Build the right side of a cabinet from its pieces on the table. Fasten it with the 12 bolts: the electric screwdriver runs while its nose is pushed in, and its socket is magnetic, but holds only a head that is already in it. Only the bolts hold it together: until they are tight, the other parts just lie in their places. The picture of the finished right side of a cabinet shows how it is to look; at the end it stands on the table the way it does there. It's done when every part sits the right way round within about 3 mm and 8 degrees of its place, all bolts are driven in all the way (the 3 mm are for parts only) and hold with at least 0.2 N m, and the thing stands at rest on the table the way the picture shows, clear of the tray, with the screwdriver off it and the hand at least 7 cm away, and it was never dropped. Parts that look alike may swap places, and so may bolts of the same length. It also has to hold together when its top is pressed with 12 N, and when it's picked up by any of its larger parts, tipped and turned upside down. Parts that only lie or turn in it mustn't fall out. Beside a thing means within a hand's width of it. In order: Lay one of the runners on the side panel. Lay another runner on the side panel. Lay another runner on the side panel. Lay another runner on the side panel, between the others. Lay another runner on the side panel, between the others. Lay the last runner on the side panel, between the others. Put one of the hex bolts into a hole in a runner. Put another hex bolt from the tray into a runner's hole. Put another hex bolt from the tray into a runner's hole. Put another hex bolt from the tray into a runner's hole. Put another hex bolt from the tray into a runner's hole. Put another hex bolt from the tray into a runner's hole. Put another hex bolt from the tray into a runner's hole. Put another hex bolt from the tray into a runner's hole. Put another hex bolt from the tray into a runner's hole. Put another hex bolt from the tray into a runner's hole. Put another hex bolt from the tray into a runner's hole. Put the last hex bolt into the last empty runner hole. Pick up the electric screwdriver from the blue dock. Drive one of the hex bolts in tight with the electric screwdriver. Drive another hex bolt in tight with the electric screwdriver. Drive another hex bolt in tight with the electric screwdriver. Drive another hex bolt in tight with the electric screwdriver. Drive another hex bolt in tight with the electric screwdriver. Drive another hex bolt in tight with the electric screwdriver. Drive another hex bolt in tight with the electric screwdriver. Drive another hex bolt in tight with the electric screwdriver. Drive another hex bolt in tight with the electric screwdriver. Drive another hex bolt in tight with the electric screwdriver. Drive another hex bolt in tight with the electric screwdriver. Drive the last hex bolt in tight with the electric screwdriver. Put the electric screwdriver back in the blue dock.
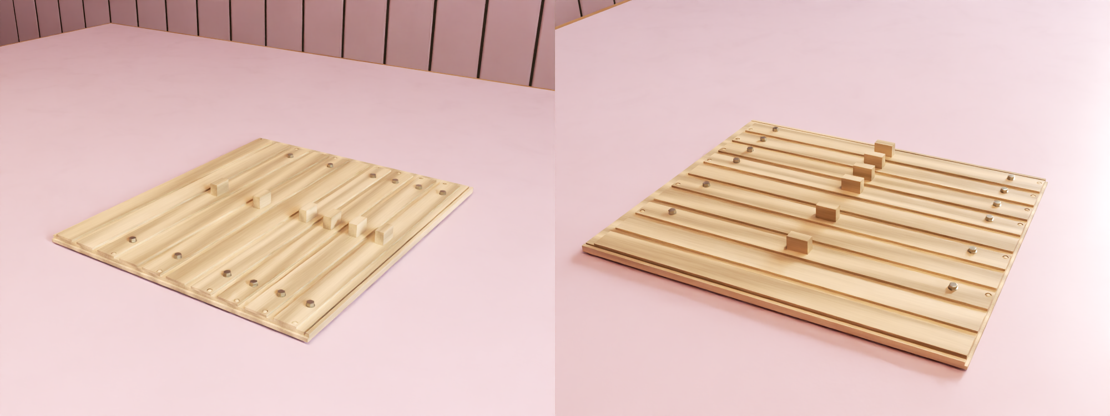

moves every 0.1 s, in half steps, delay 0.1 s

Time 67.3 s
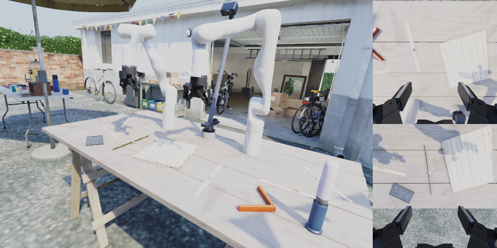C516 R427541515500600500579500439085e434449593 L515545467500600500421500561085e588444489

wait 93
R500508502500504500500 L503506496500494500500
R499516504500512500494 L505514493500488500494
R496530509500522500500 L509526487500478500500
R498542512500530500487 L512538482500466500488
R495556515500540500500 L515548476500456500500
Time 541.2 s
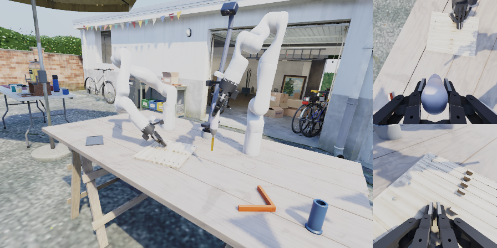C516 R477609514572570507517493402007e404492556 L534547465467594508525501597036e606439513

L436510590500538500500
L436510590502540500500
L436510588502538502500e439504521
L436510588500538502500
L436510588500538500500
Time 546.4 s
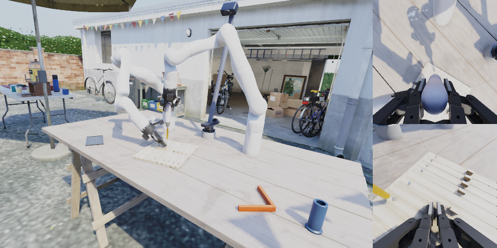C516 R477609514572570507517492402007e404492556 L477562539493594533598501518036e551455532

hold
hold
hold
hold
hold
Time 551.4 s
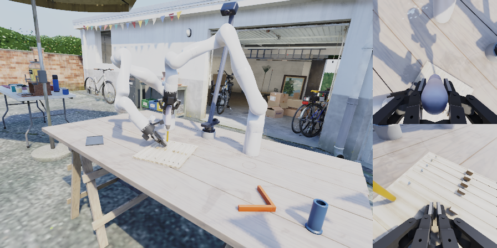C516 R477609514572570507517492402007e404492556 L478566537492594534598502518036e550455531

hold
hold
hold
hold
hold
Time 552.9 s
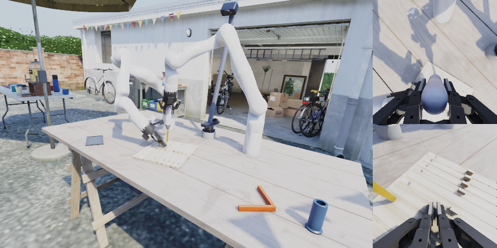C516 R477609514572570507517492402007e404492556 L478566537492594534598502518036e550455531

hold
hold
hold
L500504500
L500508500
L500510498
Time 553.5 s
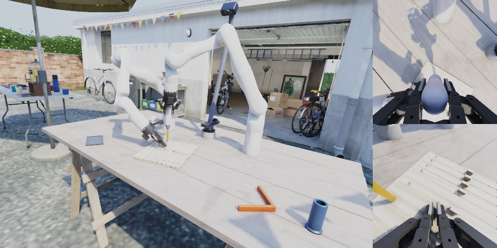C516 R477609514572570507517492402007e404492556 L478566537492594534598502518036e550455531

L500512498
L500512498
L500512500
hold
L502510500
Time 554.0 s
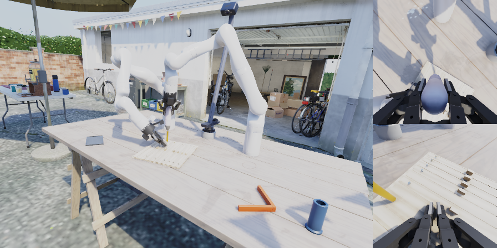C516 R477609514572570507517492402007e404492556 L478567537492594534598502518036e550456531

hold
L500510498500500500500
L500510498
hold
L502510500
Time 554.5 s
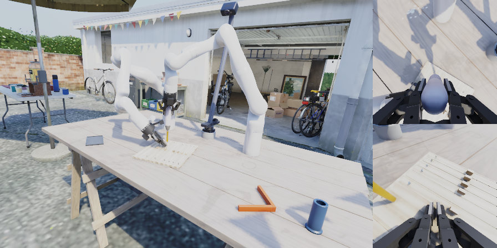C516 R477609514572570507517492402007e404492556 L478568537492594535598501518036e549456531

hold
L500510500
L500512500
hold
hold
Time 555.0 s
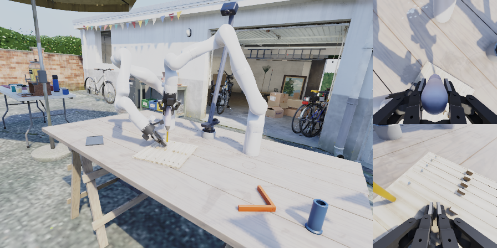C516 R477609514572570507517492402007e404492556 L478568537492594534598501518036e549456531

hold
L502512500
hold
hold
L502512500
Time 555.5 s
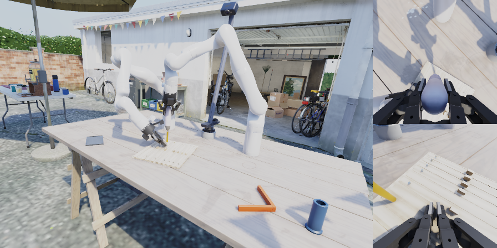C516 R477609514572570507517492402007e404492556 L478568537492594534598501518036e549456531

hold
hold
hold
L502512498
hold
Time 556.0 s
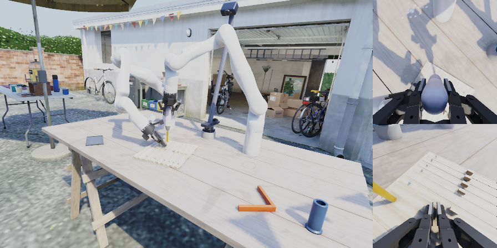C516 R477609514572570507517492402007e404492556 L478568537492594534598502518036e549456531

L500512500
L500512500
hold
hold
hold
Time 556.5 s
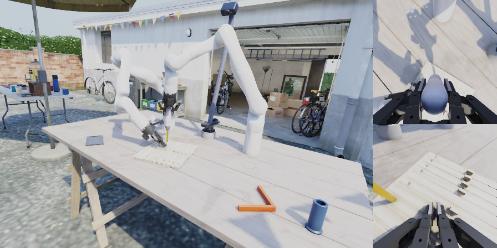C516 R477609514572570507517492402007e404492556 L478568537492594534598501518036e549456531

hold
L502512500
hold
hold
hold
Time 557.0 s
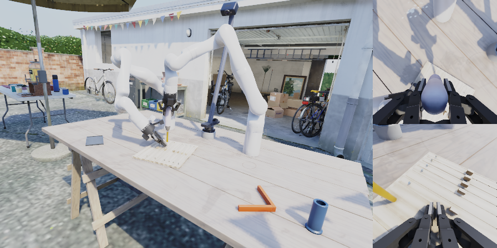C516 R477609514572570507517492402007e404492556 L478568537492594534598501518036e549456531

hold
hold
hold
hold
hold
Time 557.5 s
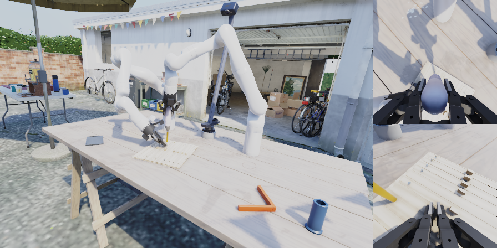C516 R477609514572570507517492402007e404492556 L478568537492594534598501518036e549456531

hold
hold
hold
hold
hold
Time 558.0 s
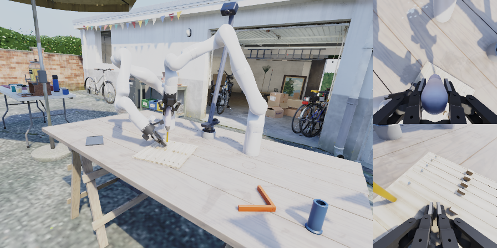C516 R477609514572570507517492402007e404492556 L478568537492594534598501518036e549456531

hold
hold
hold
hold
hold
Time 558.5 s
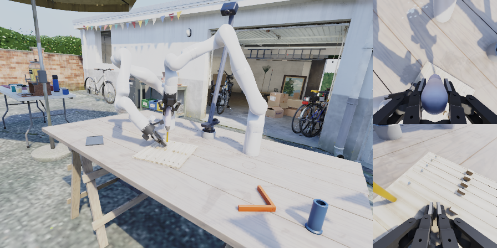C516 R477609514572570507517492402007e404492556 L478568537492594534598501518036e549456531

hold
hold
hold
hold
hold
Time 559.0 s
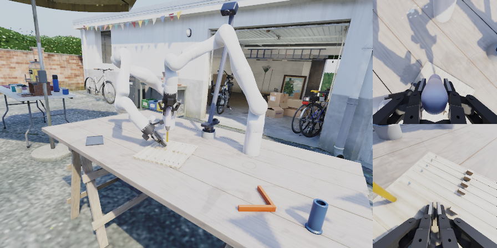C516 R477609514572570507517492402007e404492556 L478568537492594534598501518036e549456531

hold
hold
L502510500
L502504500
L502494500
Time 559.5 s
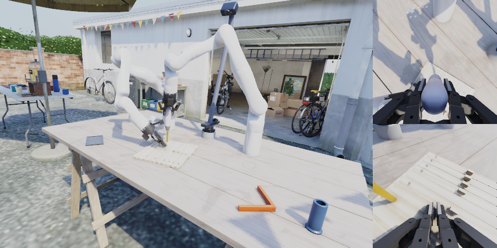C516 R477609514572570507517492402007e404492556 L478568537492594534598502518036e549456531

L502482498
L507476495
L520472490
L533482486e529484497
L548496483
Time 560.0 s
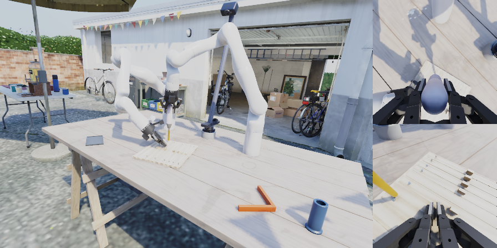C516 R477609514572570507517492402007e404492556 L481564536492594534598502518036e553454530

L546500482
L531502488
L516506493
L507506497
L502506498
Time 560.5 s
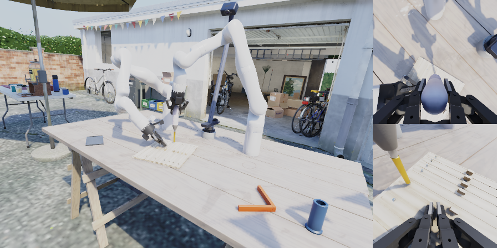C516 R477609514572569507517492402007e404492556 L489565533492594534598502518036e559450529

L498502498
L499500494
L501500494
L505498497
L506498501
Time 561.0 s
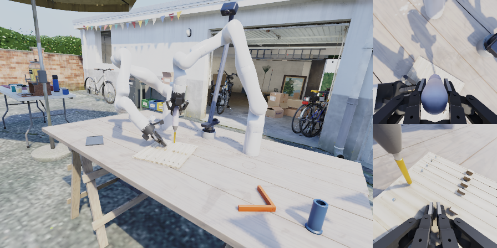C516 R477609514572570507517492402007e404492556 L490566532492593535598501518036e558450528

L504498503
L501500504
L499500504
L498500502
L496498499
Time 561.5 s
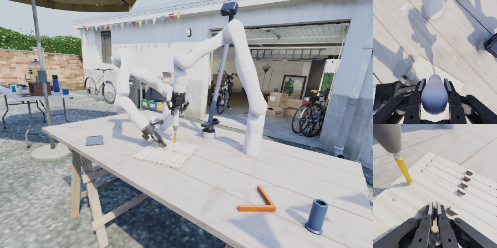C516 R477609514572570507517492402007e404492556 L490566533492594534598502518036e559450528

L496496497
L499498496
L502498498
L502500500
hold
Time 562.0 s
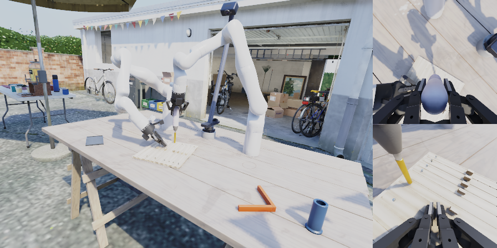C516 R477609514572570507517492402007e404492556 L490566533492594534598502518036e558450528

hold
hold
L498500498
hold
hold
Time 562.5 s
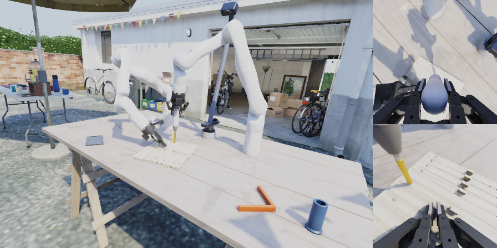C516 R477609514572570507517492402007e404492556 L490566533492594534598501518036e558450528

L500500500
hold
hold
hold
hold
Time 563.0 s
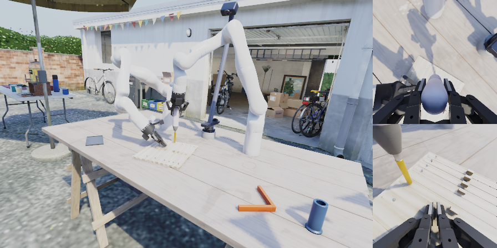C516 R477609514572570507517492402007e404492556 L490566533492594534598501518036e558451528

hold
hold
hold
hold
hold
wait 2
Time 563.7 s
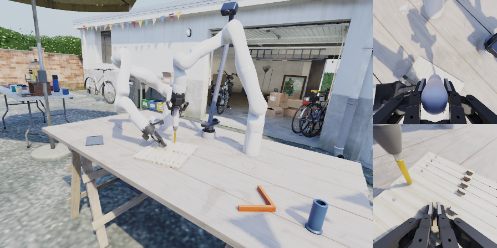C516 R477609514572570507517492402007e404492556 L490566533492594534598501518036e558450528

hold
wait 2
L500504500
L500508500
L500512500
L500512498
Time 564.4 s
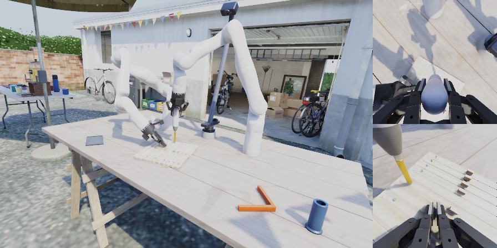C516 R477609514572570507517492402007e404492556 L490567533492594534598501518036e558451528

hold
L502510500
L502510500
L502510500
L500510500
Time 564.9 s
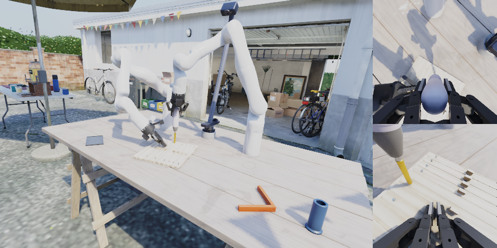C516 R477609514572570507517492402007e404492556 L490568533492594535598502518036e558451528

hold
hold
L502510500
hold
L500510500
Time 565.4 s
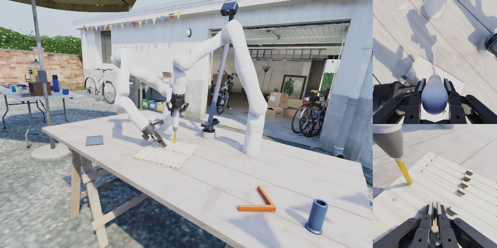C516 R477609514572570507517492402007e404492556 L490568533492594535598501518036e557451528

L500512500
hold
hold
hold
L502512500
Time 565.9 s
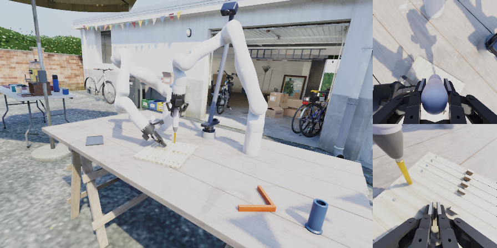C516 R477609514572570507517492402007e404492556 L490568533492594535598501518036e557451528

hold
hold
hold
hold
L502512500
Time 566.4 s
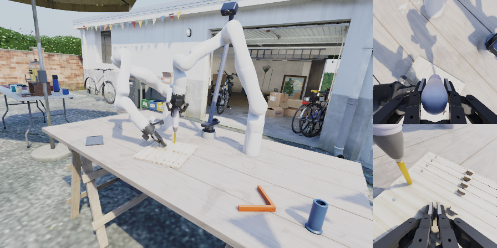C516 R477609514572570507517492402007e404492556 L490568533492594535598501518036e557451528

hold
L500512500
hold
hold
L502512500
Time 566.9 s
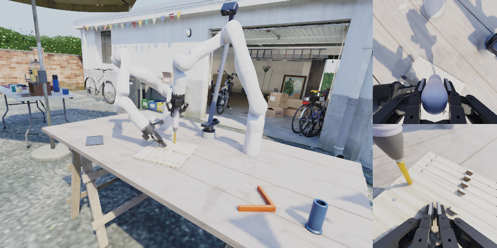C516 R477609514572570507517492402007e404492556 L490568533493594535598501518036e557451528

hold
hold
hold
hold
hold
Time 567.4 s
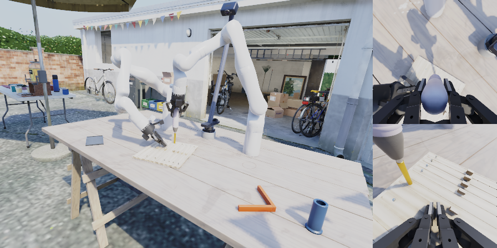C516 R477609514572570507517492402007e404492556 L490568533492594534598501518036e557451528

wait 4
L502510500
L502504500
L502494500
L502482500
L507476497
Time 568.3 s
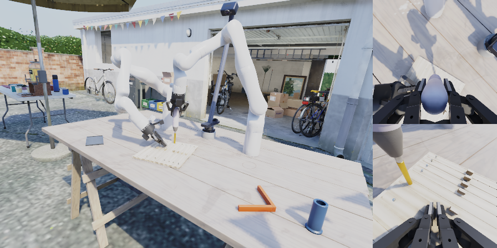C516 R477609514572570507517492402007e404492556 L490567533492594534598502518036e558451528

L522472492
L538482485
L550496481
L548500481
L533502488
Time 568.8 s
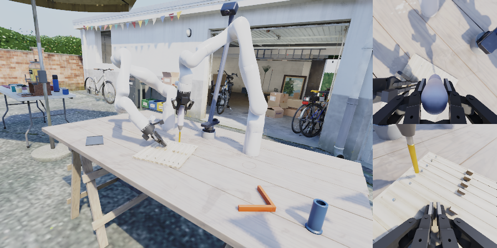C516 R477609514572569507517492402007e404492556 L498564530492594534598502518036e565447526

L517504495
L507506497
L502506498
L498504502
L496500501
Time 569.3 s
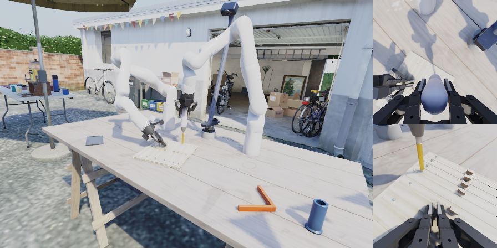C516 R477609514572570507517492402007e404492556 L502566529492594534598502518036e568446525

L496498499
L497498495
L499498494
L503500496
L504500499
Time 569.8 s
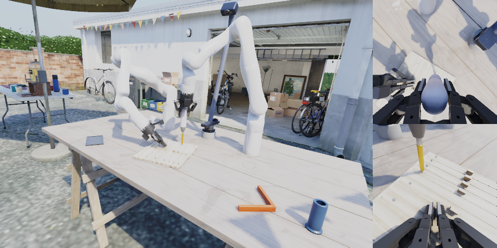C516 R477609514572570507517492402007e404492556 L501566528492594534598502518036e567446525

L504500501
L504500503
L501500504
L500500502
L498500500
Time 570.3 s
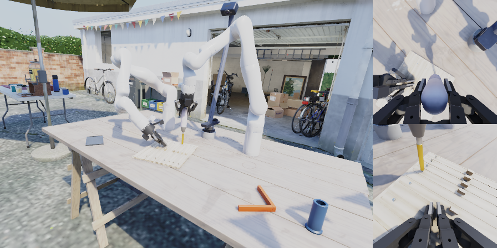C516 R477609514572570507517492402007e404492556 L502566528492594534598502518036e568446525

hold
hold
L500502500
hold
Le497502507
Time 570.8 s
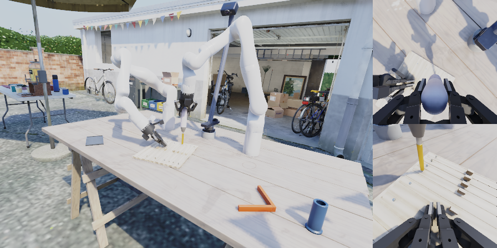C516 R477609514572570507517492402007e404492556 L502566528492594534598501518036e567446525

L500504500
hold
hold
hold
hold
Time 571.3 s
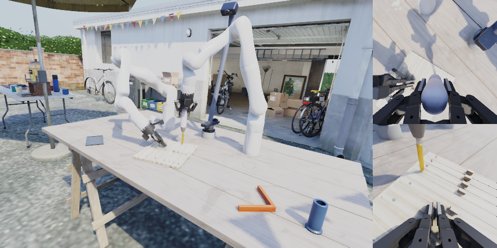C516 R477609514572570507517492402007e404492556 L502566528492594534598502518036e567446526

hold
hold
hold
hold
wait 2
L500504500
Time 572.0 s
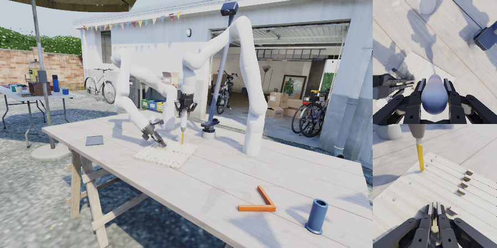C516 R477609514572570507517492402007e404492556 L502566528492594534598502518036e567446526

L500508500
hold
L500508500
hold
L500506500
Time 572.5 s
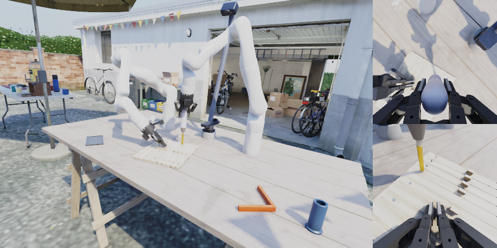C516 R477609514572570507517492402007e404492556 L502567528492594534598502518036e567447526

hold
hold
hold
hold
hold
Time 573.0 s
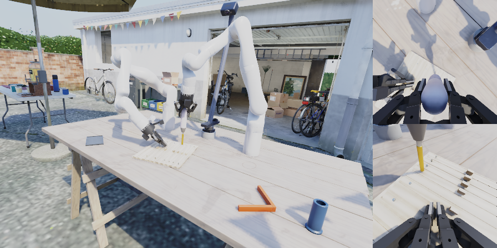C516 R477609514572570507517492402007e404492556 L502567528492594534598501518036e566447526

hold
L500502500
L500500500
L500498500
L500498498
